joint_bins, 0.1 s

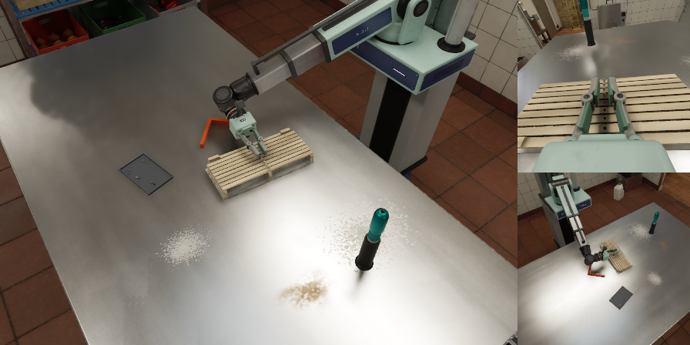R joints 12 70 102 102 79 -93 73, 684 95 73, 10 98 -16, 99 -11 -6, 13. Torso joints 605. Base. Camera 1202 821 987, -38 -54 -75, -82 58 0

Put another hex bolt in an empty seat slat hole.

128 129 128 128 128 128 129 35 128 128 128 128
